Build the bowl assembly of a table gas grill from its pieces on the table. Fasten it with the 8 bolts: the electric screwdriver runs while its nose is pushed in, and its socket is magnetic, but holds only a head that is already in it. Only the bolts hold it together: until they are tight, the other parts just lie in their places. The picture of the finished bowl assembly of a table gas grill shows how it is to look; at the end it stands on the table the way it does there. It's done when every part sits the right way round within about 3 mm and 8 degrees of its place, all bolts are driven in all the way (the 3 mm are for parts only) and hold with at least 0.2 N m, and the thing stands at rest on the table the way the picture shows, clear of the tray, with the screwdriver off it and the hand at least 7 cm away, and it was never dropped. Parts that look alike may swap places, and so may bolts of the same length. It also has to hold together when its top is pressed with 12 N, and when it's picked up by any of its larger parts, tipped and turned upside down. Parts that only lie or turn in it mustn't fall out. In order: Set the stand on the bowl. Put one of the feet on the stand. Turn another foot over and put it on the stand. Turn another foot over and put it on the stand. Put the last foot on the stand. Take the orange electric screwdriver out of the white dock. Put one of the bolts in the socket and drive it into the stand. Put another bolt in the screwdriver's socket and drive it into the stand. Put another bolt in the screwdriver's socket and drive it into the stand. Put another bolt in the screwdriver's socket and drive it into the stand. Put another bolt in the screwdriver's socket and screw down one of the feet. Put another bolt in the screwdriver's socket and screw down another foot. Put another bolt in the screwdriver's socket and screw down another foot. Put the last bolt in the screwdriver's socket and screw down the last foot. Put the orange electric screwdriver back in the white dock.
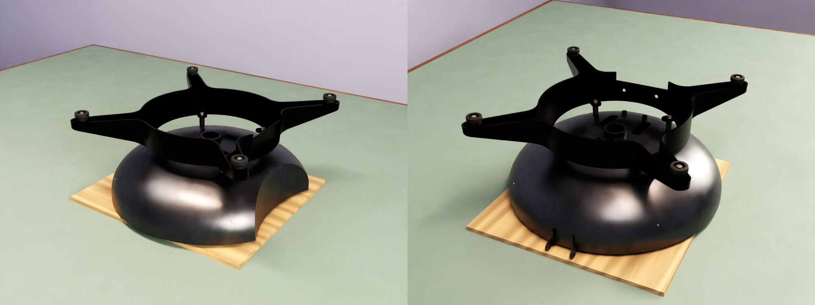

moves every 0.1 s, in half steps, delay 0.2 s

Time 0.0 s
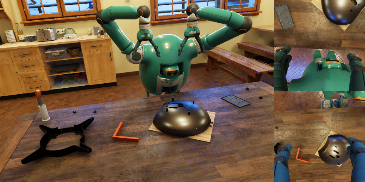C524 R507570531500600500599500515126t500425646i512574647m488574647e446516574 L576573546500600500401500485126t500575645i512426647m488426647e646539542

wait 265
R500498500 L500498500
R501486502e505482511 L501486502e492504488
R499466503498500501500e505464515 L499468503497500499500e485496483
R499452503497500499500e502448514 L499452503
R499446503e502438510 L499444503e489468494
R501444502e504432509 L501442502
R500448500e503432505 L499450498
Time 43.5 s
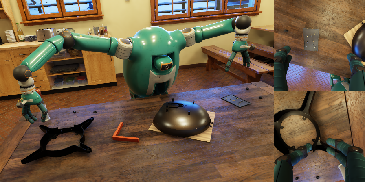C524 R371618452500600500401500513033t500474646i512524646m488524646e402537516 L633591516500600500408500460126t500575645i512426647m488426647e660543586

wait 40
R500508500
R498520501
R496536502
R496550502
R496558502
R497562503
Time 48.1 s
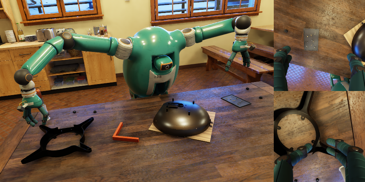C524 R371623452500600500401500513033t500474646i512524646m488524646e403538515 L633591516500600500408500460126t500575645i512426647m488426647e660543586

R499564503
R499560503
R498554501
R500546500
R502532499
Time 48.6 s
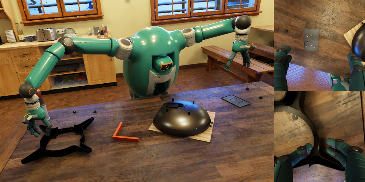C524 R370640453500600500401500513033t500474646i512524646m488524646e405543508 L633591516500600500408500460126t500575645i512426647m488426647e660543586

R500518500
R500508500
R500504500
hold
hold
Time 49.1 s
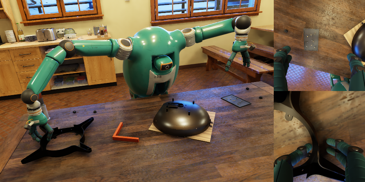C524 R370646453500600500401500513033t500474646i512524646m488524646e406547504 L633591516500600500408500460126t500575645i512426647m488426647e660543586

hold
Rt500505500i500495500m500495500
Rt500512500i500489500m500489500
Rt500512500i500488500m500488500
Rt500504498i500497499m500497499
Rt500513494i500490496m500490496
Rt500522489i500483493m500483493
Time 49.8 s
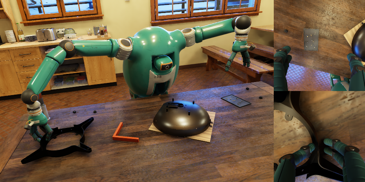C524 R370646453500600500401500513015t500484646i512516647m488516647e406547504 L633591516500600500408500460126t500575645i512426647m488426647e660543586

Rt500526486i500479491m500479491
Rt500519489
Rt500517490i500486494m500486494
Rt500518490
Rm500486493
Rt500519489i500485493m500485493
hold
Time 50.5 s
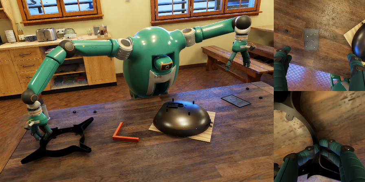C524 R371646452500600500401500513000t500495642i512506644m488506643e406547504 L633591516500600500408500460126t500575645i512426647m488426647e660543586

hold
hold
Rt500520488
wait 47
R500494500t500522486i500483491m500482491 L500498500t500499500i500501500m500501500
R502480499t500523486i500482491 L503494501
R505460497m500481490 L507488501499498503500t500498501i500502501m500502501
R511432499t500523485i500481490 L513482500497496503500t500488504i500509503m500509503
R517416499 L517478499495496504500t500478505i500517504m500517504
R521412497 L517476499495498504500t500467505i500525505m500525505
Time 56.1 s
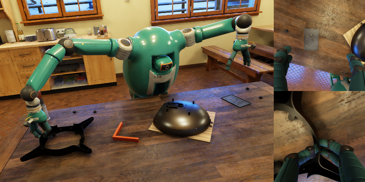C524 R371640452500600500401500513000t500495642i512506644m488506644e405544506 L634590516499600500409499459126t500573646i512428647m488428647e660542586

R530418497 L516476497495498504500t500475502
R545428501501496497500t500525483 L514474498496496506500t500477499i500519501m500519501
R563438502501494497500i500482490m500482490 L511474499496496506500t500491498i500509499m500509499
R576448502499492498500 L507478497495496504500t500488495i500511497m500511497
R583456504499490498500 L501480493495496504500t500493495i500507496m500507496
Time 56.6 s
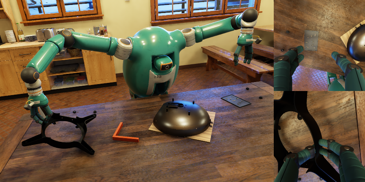C524 R380619452499600500401499511000t500494643i512506644m488506644e402536518 L638583516494600496410493456062t500536651i512457652m488457652e660541589

R586464504500488496500 L494482492496496506500t500513496i500495496m500495496
R587468506500488496500e495498518 L490486492496496506500t500502498i500506497m500506497
R586468504501488497500 L484490490496494506500t500508499i500498498m500498498
R585468503501488497500 L480494490496496506500t500505499i500498499m500498499
R585470503500488496500m500482491 L477498489496496506500t500515500i500486500m500486500
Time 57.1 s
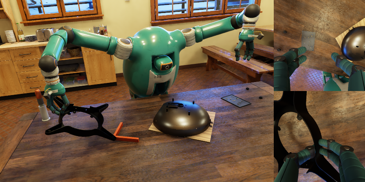C524 R402609453499600500400499501000t500493643i512506644m488506644e401532526 L637578514489599491413487453054t500535646i512464647m488464647e660540589

R585472503500488496500t500526482 L477500489496496506500t500505500i500496500m500496500
R586476504501488497500i500482491 L475502489496496506500t500509500i500491500m500491500
R588478505501488497500 L474502488498496505500t500504500i500495500m500495500
R588476504501488497500 L474502488498498505500
R587474502501488497500 L474502488496498506500t500499500i500501500m500501500
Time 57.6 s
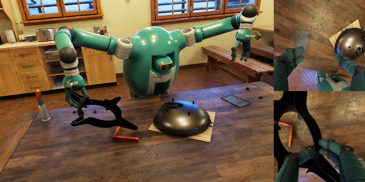C524 R425602454499600500401499490000t500494643i512506644m488506644e401531525 L631578511484598488416480450076t500547646i512454647m488454647e660540588

R589474503501488497500 L473504488496496506500
R587478502500490496500 L473502488495496504500t500496500i500504500m500504500
R586480500500488496500 L473502490497496503500t500493500i500504500m500504500
R589482501501488497500 L473502488498496505500t500484498i500510499m500510499
R589482503501488497500 L474502488496498506500t500474496i500519498m500519498
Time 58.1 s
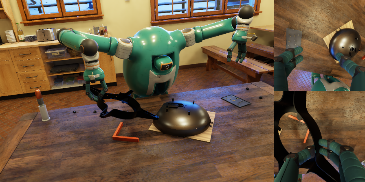C524 R449596455499600500402499479000t500494643i512506644m488506644e404533516 L623578507480597484418475448075t500546646i512454647m488454647e659541584

R590482505501488497500 L476502487496498506500t500472493i500523496m500523496
R590482505501488497500 L475502489496496506500t500508501i500498500m500498500e498496492
R592484504501488497500t500526481m500483491 L473500488498496505500t500515504i500492502m500492502
R591482502500488496500e548508441 L473500488498498505500i500490502m500490502
R589484503500488496500 L474502488496496506500t500503501i500499501m500499501
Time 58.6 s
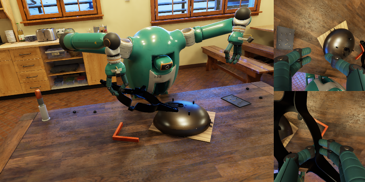C524 R473591456499600500405499468000t500493643i512506644m488506644e411537500 L616579504476595481421470446040t500527643i512470645m488470645e659542582

R591484502501490497500 L474500488496496506500
R593488501501490497500 L473502490498496505500t500498500i500501500m500501500
R590490500501488497500e569502448 L473502488498498505500t500488497i500509498m500509498
R590488500501488497500i500483491 L473502488496498506500t500479495i500516497m500516497
R590488500501488497500t500527481 L473504488496496506500t500470489i500524494m500524494
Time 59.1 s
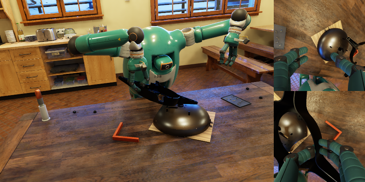C524 R498588456500600500409500458000t500494643i512506644m488506644e427540484 L609579500472594478425465445052t500535646i512466647m488466647e659542578

R589492501501488497500 L473510488498496505500t500476492i500520495m500520495
R589492503498488496500 L474510488497498503500t500513505i500493503m500493503
R590494505500488496500 L476512487497498503500t500520509i500488505m500488505
R588494505501488497500e582496478 L474514488498498505500t500518507
R589494503501488497500m500483492 L474520488498498505500e499508487
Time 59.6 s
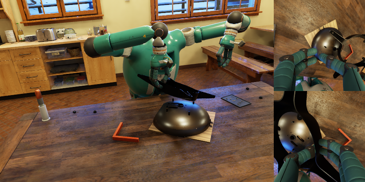C524 R522586457500600500414500448000t500494643i512506644m488506644e448541472 L602581497469592475428460444015t500515642i512483644m488483644e658543574

R589492501501490497500 L480526490
R587488502498490496500 L484522490t500501500
R570502503501490497500 L488532492
R552498503501492497500 L493522494
R533496505 L495514498
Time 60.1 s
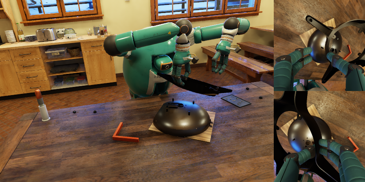C524 R546585458500600500420500440000t500494643i512506644m488506644e471540468 L596587494466591474429458443034t500526646i512475647m488475647e657546570

R518498505499498498500 L496508500
Rt500527480
hold
R500498500
hold
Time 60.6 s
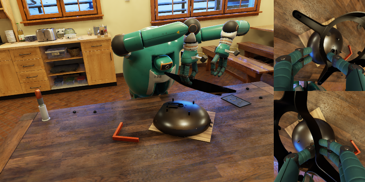C524 R552585458500600500422500437000t500494643i512506644m488506644e480540468 L595590493466591474429458443034t500526646i512475647m488475647e657548569

hold
hold
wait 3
R500498500504500498500
hold
hold
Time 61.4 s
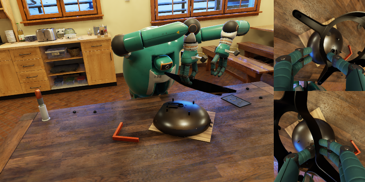C524 R552585458500600500422500437000t500494643i512506644m488506644e480540468 L595590493466591474429458443034t500526646i512475647m488475647e657548569

hold
hold
Rm500484492
hold
hold
hold
Ri500483492
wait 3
Rt500528479
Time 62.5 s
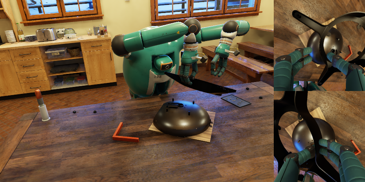C524 R552585458500600501422500437000t500494643i512506644m488506644e480540468 L595590493466591474429458443034t500526646i512475647m488475647e657548569

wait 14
Rm500484493
hold
hold
hold
hold
hold
hold
hold
hold
hold
L499502498
L497510495
L494522492
Rt500528478 L490534487502500499500
L488540484
L485544481502502499500
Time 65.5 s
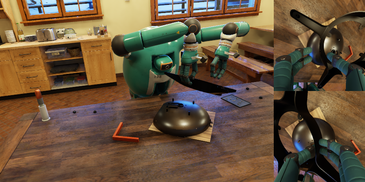C524 R552585458500600501422500437000t500494643i512506644m488506644e480540468 L594593492466591474429458443034t500526646i512475647m488475647e657549568

L483544482
L485538487
L490530492
L494520496
Ri500484492 L495514498
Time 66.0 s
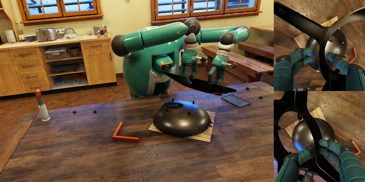C524 R552585458500600501422500437000t500494643i512506644m488506644e480540468 L590604487467591476428459444034t500526646i512475647m488475647e655555561

hold
hold
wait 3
Lt500491500i500509500m500509500
Lt500488500i500512500m500512500
Lt500488500i500512500m500512500
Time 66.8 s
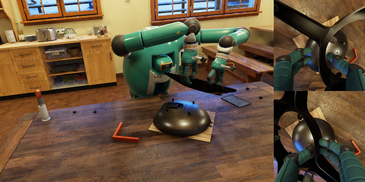C524 R552585458500600501422500437000t500494643i512506644m488506644e480540468 L589607487467591476429459443034t500526646i512475647m488475647e654556560

Lt500496499i500504499m500504499
Lt500491497i500507498m500507498
Lt500487495i500510496m500510496
Rm500485493 Lt500490496i500508497m500508497
Lt500493497i500506498m500506498
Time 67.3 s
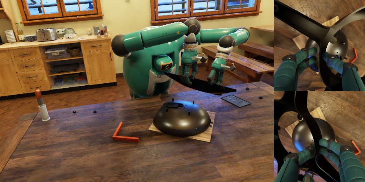C524 R552585458500600501422500437000t500494643i512506644m488506644e480540468 L589607487467591476429459443009t500513645i512487646m488487646e654556560

Li500505498m500505498
Lt500493497i500506498m500506498
Rt500528478
hold
hold
hold
hold
hold
hold
hold
hold
hold
hold
hold
hold
hold
hold
hold
hold
hold
hold
hold
hold
hold
hold
hold
hold
Rt500529477 Lt500492497
hold
Li500506498
Lm500506498
Li500507498
Lt500492496
Lm500507497
Lt500491496i500507497
Lm500507498
hold
Ri500484493
Lm500507497
Li500508497
hold
hold
hold
hold
hold
Li500507497
hold
hold
hold
Rm500485494
hold
hold
Rm500485493
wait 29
Rt500529476
hold
hold
hold
hold
hold
hold
hold
hold
hold
hold
hold
hold
hold
Rm500485494
hold
hold
Ri500484493
hold
hold
Rm500485493
hold
hold
hold
hold
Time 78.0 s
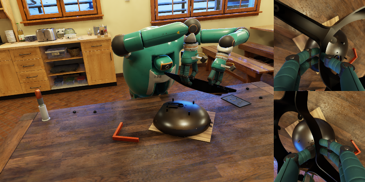C524 R552585458500600501422500437000t500494643i512507645m488507645e480540468 L589607487467591476429459443000t500507644i512493646m488493646e654556560

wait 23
Lt500490495
hold
hold
hold
hold
hold
R498500501t500526480i500488495m500488495 L500500500502500499500
R494506501t500522484i500491497m500492497 L499498503504500494500
R487516501t500519487i500494498m500494498 L498494505506500489500
R481524502501502497500t500516490i500495499m500496499 L493492508512500483500
R478530501t500514491i500496499m500497500 L488492508515502480500
R476536500499502498500t500513492i500497499m500498500 L485490507516502477500
R475540503500502500500t500512493i500497499 L484490508518500476500
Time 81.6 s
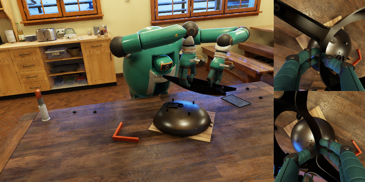C524 R550588459500600501422501438000t500494643i512507645m488507645e477542468 L589606488474595481426467442000t500507644i512493646m488493646e652554556

R472542506t500511493 L478492510518498476500
R468542508502496499500t500511494i500496499m500496499 L468500517515496480500
R460544509502492499500 L454510524512492483500e459484455
R455546512500486500500 L441522529510486489500
R450546512500482500500 L433532535506482493500
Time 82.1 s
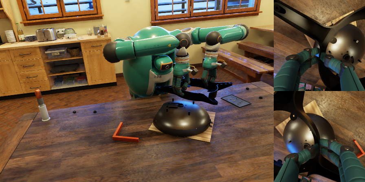C524 R543599460501600501422501438000t500495642i512508646m488508646e469548467 L583604491494600495422492438000t500507644i512493646m488493646e643549543

R453542513500480500500t500510495i500495499 L433538537503480497500
R462538509500484500500e467508504 L446538531500484500500
R476534505500488500500 L465534520501490502500e484516485
R489526501i500494498m500495498 L485526511501494502500
R498514496 L497516503
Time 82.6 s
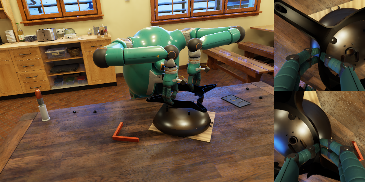C524 R532611463501600501432502427000t500495643i512508646m488508646e457553468 L567613499501600500432501427000t500507644i512493646m488493645e634551533

hold
R499500498i500495498
hold
hold
hold
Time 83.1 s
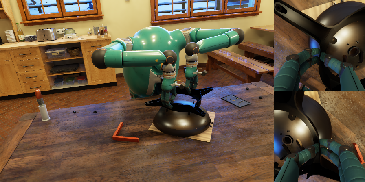C524 R531616463501600501434502425000t500495643i512508646m488507646e456554468 L565617501500600500434501425000t500508644i512494646m488493645e633553532

hold
hold
hold
Ri500494498
hold
Rt500510495
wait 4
Ri500494497
hold
hold
hold
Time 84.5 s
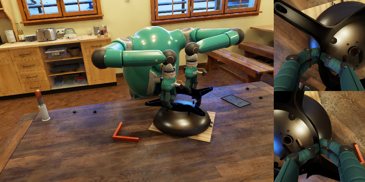C524 R531616463501600501434502425000t500495643i512507646m488507646e456553468 L565617501500600500434501425000t500507644i512494646m488493645e633553532

hold
hold
hold
Rt500510495
hold
Lm500506498
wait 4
Rm500495498
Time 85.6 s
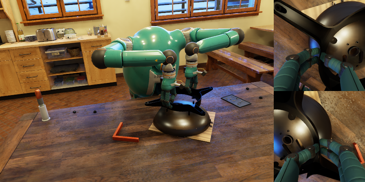C524 R531615463501600501434502425000t500495643i512507646m488507646e456553468 L565617501500600500434501425000t500508644i512494646m488493646e633553532

hold
hold
hold
hold
hold
hold
hold
Rt500509495
Rt500509496i500493497
hold
hold
Rt500510495m500495498
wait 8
Lm500507497
hold
hold
hold
hold
hold
hold
hold
Rm500494498
Ri500492497
hold
hold
hold
hold
hold
hold
Rt500509496 Li500506498
hold
hold
Rt500510495 L500500500i500506497
hold
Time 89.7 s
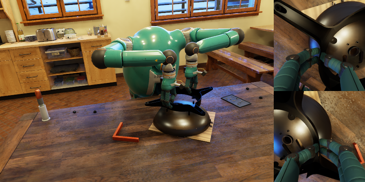C524 R531615463501600501434502425000t500494644i512507646m488507646e456553468 L565617501500600500434501425000t500507644i512493646m488493646e633553532

hold
hold
hold
hold
hold
hold
hold
hold
hold
hold
hold
hold
hold
hold
hold
hold
Ri500492496
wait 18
Rt500509496
hold
hold
hold
hold
hold
hold
hold
hold
hold
hold
R500500500m500494497
R499502498 L500502500499500498500
R499506498497500499500 L500504500497500499500
R499508498 L500508500497500499500
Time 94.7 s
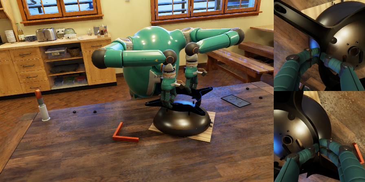C524 R531615463501600501434502425000t500494644i512507646m488507646e456553468 L565617501500600500434500425000t500507644i512493646m488493646e633553532

R500510500497498499500 L500510500497498499500
R501512497497498499500 L498512501
R501512497 L497510499497500499500
R499508498499500498500 L500510500
R500506500 L500506500499500498500
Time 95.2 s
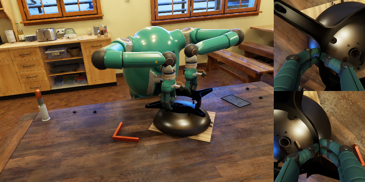C524 R531618462502600499434500425000t500494644i512507646m488507646e455555468 L565620500501600498434499425000t500507644i512493646m488493646e632554532

Rm500493497 L500504500
R500502500
hold
hold
hold
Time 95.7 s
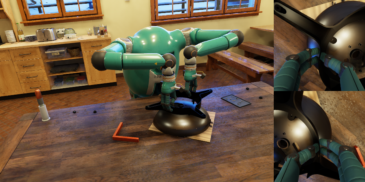C524 R531620462502600499434501425000t500494644i512507646m488507646e455556468 L565621500502600498434500425000t500507644i512493646m488493646e632555532

hold
hold
hold
hold
hold
hold
hold
hold
hold
hold
hold
hold
hold
hold
hold
hold
hold
hold
hold
hold
hold
hold
Ri500491496
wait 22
R500500500498500501500t500508497i500493497m500495498 Lt500492496i500505498m500506497
Rt500503499i500497499m500498499 Lt500497499i500502499m500502499
Rt500499500i500501500m500501500 Lt500501500i500499500m500499500
Rt500498500i500502500m500502500 Lt500502500i500498500m500498500
Rt500497500i500503500m500503500 Lt500503500i500497500m500497500
Rt500494500i500506500m500506500 Lt500506500i500494500m500493500
Rt500485501i500514500m500514500 Lt500515501i500485501m500485501
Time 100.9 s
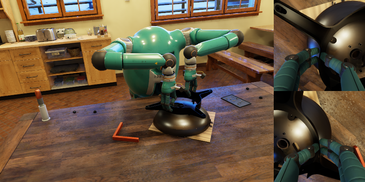C524 R531620462502600498434500425000t500493644i512508646m488508646e455555468 L565621500502600498434500425000t500509644i512492646m488492646e632555532

Rt500484501i500514500m500514500 Lt500514501i500486501m500486501
Ri500511500m500511500
Rt500494500 Li500495500m500495500
Lt500502500
hold
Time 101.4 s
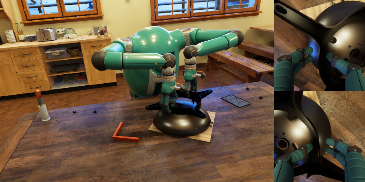C524 R531620462502600498434500425031t500476645i512523646m488523646e455556468 L565621500502600498434500425031t500525645i512477647m488477647e632555532

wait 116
L500496500
R500494500 L500480500
R499488498 L502458499i500499500
R500480500 L506434499500498500500
R500476500 L518428505500492500500t500504500i500496500m500496500
R498474501 L546448514500482500500
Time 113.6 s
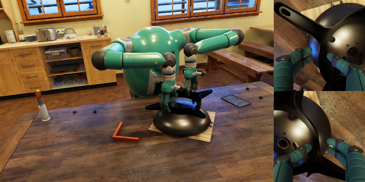C524 R531619462502600498434500425033t500474645i512525646m488525646e455555468 L565617500502600497434500425034t500526645i512475647m488475647e632552532

R498474501 L572476522501474502500t500506500i500495500m500494500
R498472501 L582492524501472502500i500496500
R496474500 L582498524500472500500t500505500i500495500m500495500
R490474498 L584500525500470500500t500505500i500495500m500495500e551490573
R486476498501500502500 L584500525501470502500t500505500i500495500m500495500
